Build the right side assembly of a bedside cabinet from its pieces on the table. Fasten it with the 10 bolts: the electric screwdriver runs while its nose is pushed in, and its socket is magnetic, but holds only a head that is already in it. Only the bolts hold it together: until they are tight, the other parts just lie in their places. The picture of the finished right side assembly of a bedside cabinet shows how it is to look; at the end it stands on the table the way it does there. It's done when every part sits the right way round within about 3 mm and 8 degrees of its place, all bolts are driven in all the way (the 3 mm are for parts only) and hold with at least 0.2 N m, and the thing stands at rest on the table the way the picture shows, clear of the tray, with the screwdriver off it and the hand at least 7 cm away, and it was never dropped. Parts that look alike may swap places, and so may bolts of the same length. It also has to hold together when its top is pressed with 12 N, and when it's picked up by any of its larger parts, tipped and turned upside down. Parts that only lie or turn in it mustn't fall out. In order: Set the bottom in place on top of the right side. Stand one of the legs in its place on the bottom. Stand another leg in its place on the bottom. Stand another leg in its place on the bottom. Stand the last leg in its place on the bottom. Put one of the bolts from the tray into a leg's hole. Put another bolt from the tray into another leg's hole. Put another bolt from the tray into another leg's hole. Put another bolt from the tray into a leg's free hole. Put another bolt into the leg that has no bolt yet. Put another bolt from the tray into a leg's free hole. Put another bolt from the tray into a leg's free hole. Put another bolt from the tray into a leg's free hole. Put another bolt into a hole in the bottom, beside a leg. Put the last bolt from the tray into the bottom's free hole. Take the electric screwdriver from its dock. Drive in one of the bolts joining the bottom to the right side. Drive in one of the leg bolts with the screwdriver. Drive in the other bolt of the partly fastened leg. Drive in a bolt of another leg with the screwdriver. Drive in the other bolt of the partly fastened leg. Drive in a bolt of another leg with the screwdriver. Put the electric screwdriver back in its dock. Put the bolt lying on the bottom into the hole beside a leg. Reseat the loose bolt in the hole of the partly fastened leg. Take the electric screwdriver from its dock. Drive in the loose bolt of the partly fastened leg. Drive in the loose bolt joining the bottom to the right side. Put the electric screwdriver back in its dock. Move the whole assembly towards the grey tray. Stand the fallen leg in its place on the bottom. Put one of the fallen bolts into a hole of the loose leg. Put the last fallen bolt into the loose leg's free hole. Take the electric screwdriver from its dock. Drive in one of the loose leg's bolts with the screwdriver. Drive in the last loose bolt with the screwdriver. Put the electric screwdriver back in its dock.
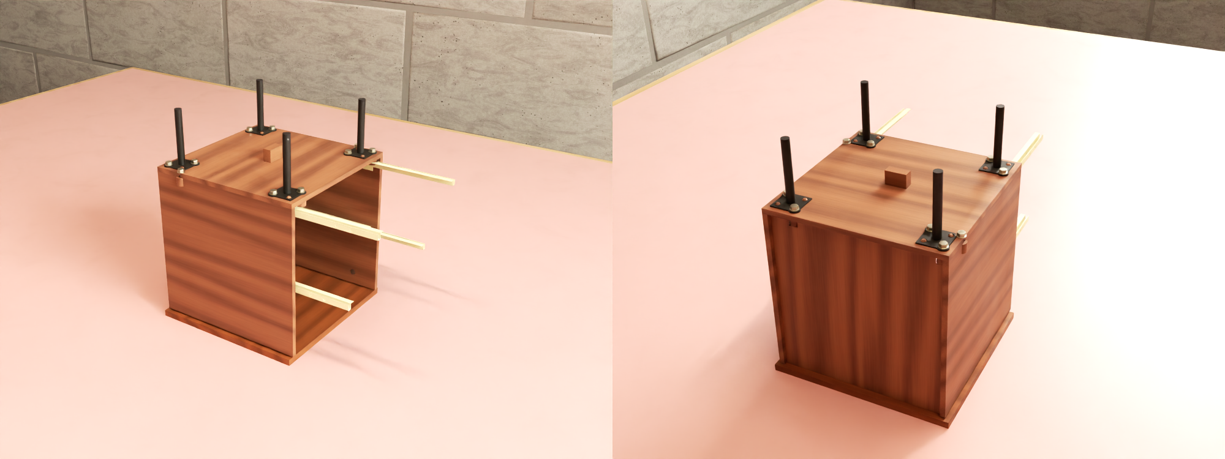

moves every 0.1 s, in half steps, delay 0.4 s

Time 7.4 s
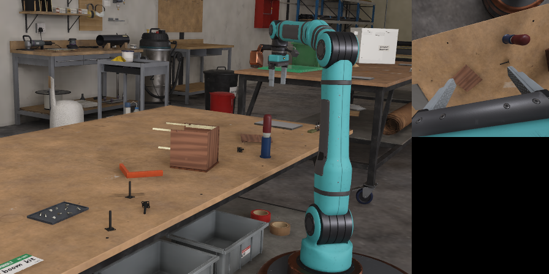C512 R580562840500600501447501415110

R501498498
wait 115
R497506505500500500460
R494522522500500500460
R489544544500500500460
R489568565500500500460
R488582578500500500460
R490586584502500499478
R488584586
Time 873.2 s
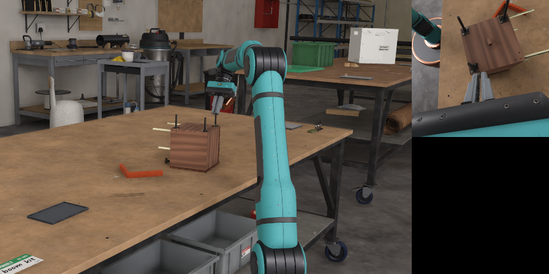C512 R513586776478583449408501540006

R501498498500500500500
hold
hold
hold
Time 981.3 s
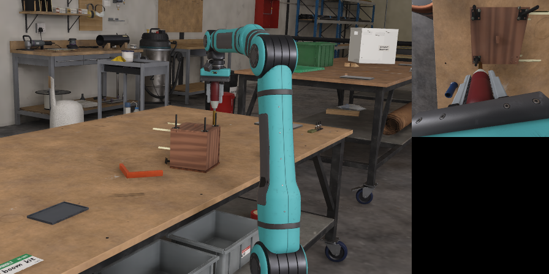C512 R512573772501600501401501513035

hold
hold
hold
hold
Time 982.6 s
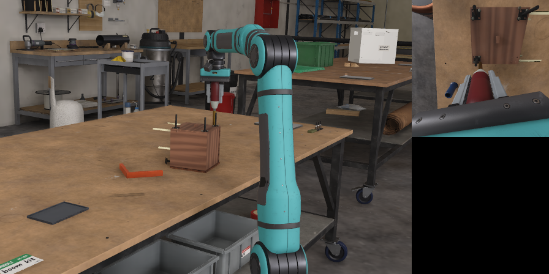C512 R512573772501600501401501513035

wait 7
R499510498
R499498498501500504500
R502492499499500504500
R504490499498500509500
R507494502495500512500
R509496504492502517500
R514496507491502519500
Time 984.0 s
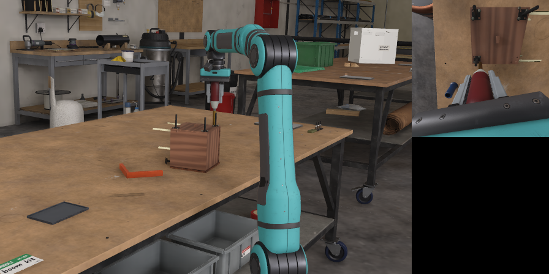C512 R512573772501600500401501513035

R517498510489500520500
R519498509487500522500
R519500509485500521500
R517500508487500520500
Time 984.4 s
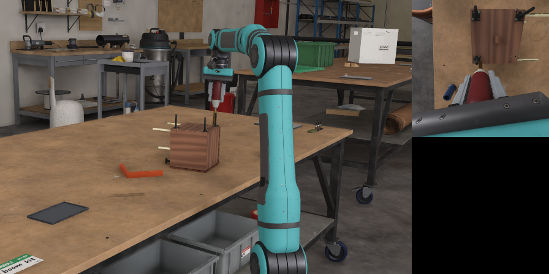C512 R513572773494600496401495514035

R515502508487500520500
R515502508487500520500
R515502508488500518500
R514500505490500515500
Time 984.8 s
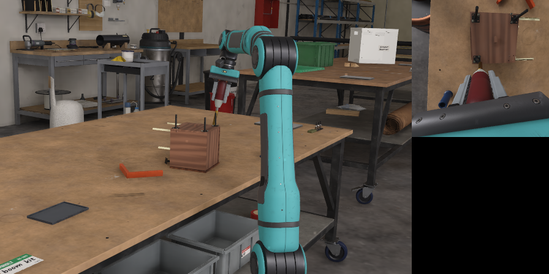C512 R516572775482598488403483515035

R509498504492500510500
R507492502496500507500
R506486500
R504484499
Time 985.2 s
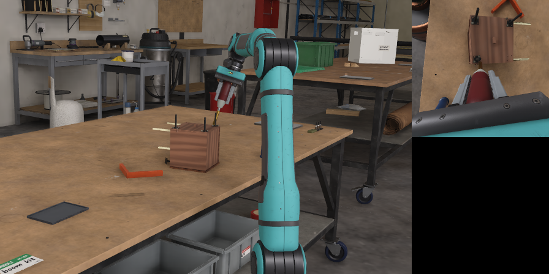C512 R518573777470593481405473516035

R503486497
hold
hold
hold
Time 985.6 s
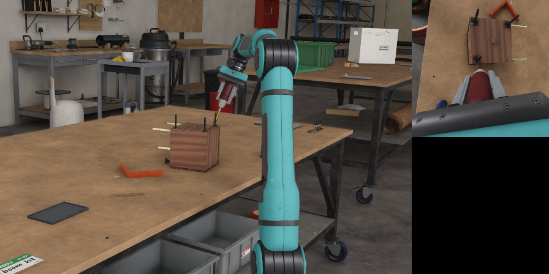C512 R520573778466592478406470517035

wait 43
R499480498
R500458500
R505428509
R514406521501500498500
R541426537506500492500
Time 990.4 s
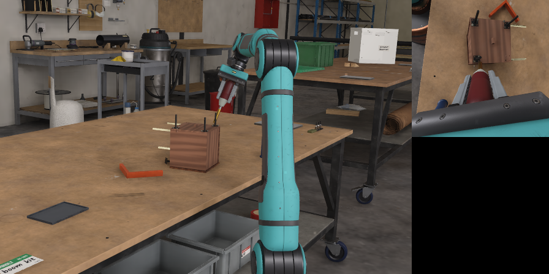C512 R520572778466592478406470517035

R575472546510500485500
R601518551513500480500
R609536549515500477500
R609540549516500475500
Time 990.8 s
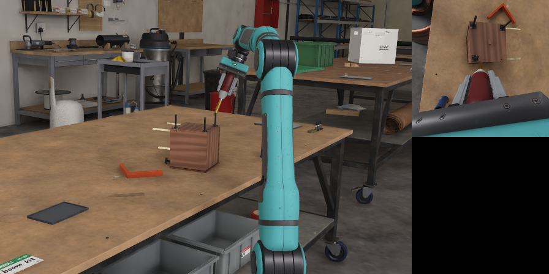C512 R520562779467592478406470517035

R610540553516500475500
R612542554516500475500
R616542553516500475500
R608550545517500477500
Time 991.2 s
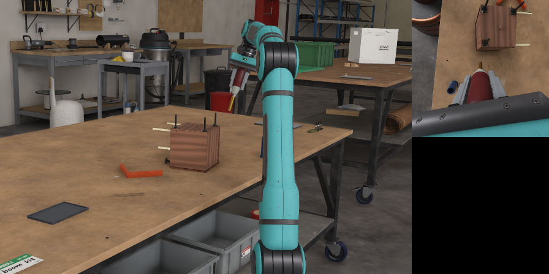C512 R535561788476596484404478515035

R595562538515500479500
R566570528510498485500
R537568515
R514548505
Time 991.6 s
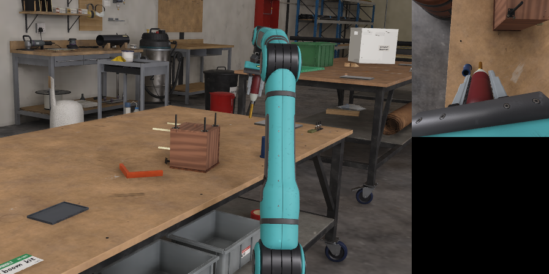C512 R554569797490599493401491514035

R504524499502500499500
hold
hold
hold
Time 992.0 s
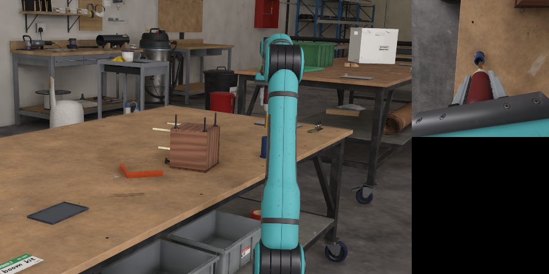C512 R567580803500600499401500513035

hold
hold
hold
hold
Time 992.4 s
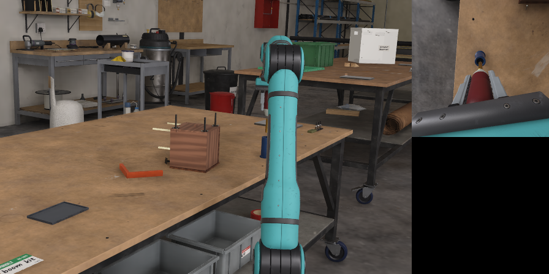C512 R567584803500600500401500513035

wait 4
R501496496
R501514498
R502538499
R502566499
R501582498
R501578496
R501564496
R501538498
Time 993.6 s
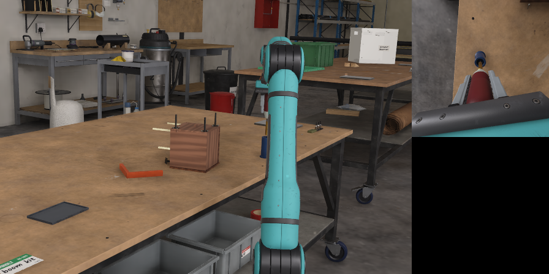C512 R568588803500600500401500513035

hold
hold
hold
hold
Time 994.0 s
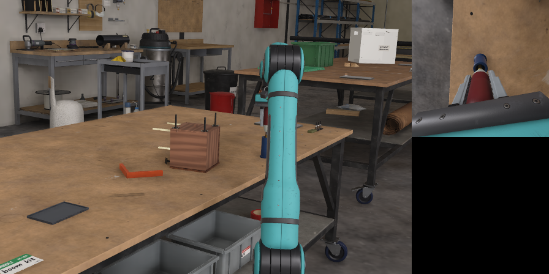C512 R568602803500600500401500513035

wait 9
R499498498
R499500498
R499502498
R499502498
R499504498
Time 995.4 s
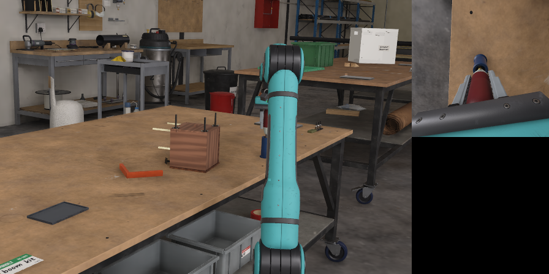C512 R568603803500600500401500513035

R499506498
R501510498
R501510498
R501508498
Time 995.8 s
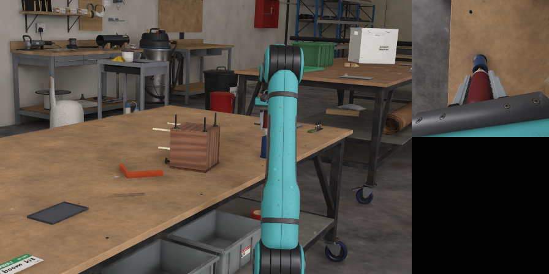C512 R567604804500600500401500513035

R499506498
R499506498
R502508499
R501508498
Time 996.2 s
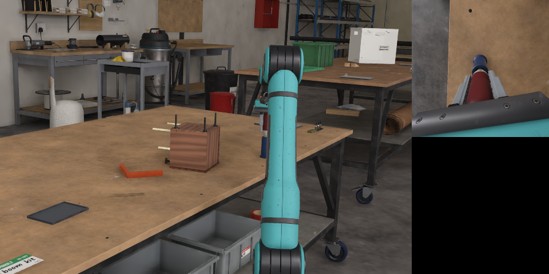C512 R568607804500600500401500513035

R501506498
R499504498
hold
hold
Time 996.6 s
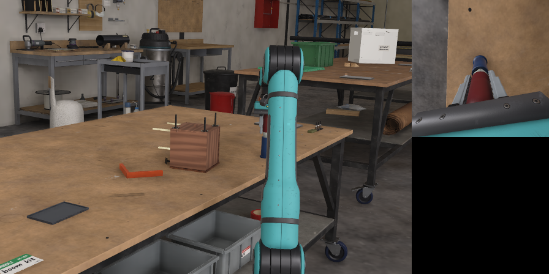C512 R568609804500600500401500513035

R501496498
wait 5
R500498500500500500525
hold
hold
hold
hold
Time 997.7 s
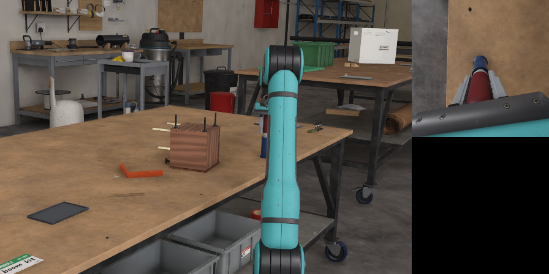C512 R568609804500600500401500513035

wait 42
R501492498
R499472496
R499444496
R498408499
R498386499
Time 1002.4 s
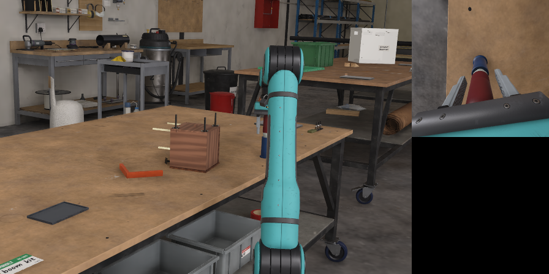C512 R568609804500600500401500513060

R485380492500502500500
R469388479500504500500
R442410462500506500500
R419428447500508500466
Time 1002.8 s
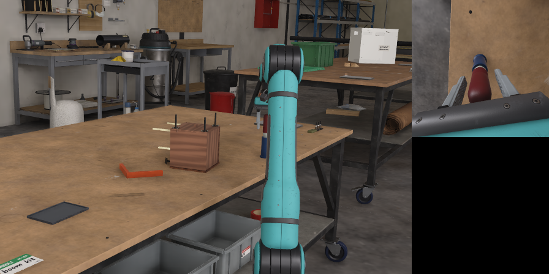C512 R567602804500600500401500513060

R400446438500508500500
R395452435500510500500
R395458435500510500500
R397464433500510500500
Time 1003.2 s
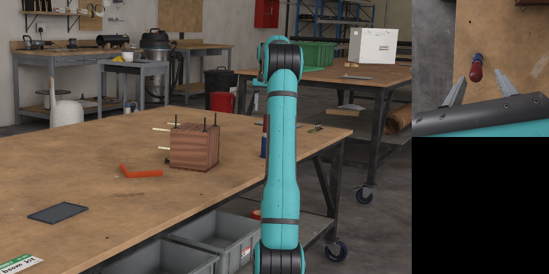C512 R563583801500600500401500515060

R396474429500510500500
R391482426500510500500
R387492427501510502500
R386502430501510502500
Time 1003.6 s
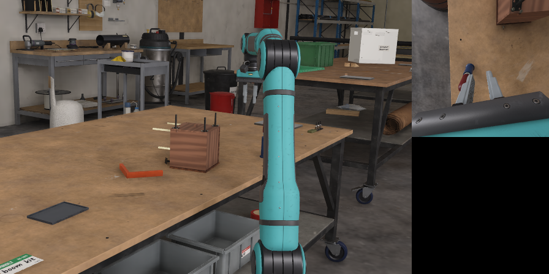C512 R545574791501600500402500521026

R388512431501510502500
R390518430500510500500
R396520429500510500500
R403518433500510500500
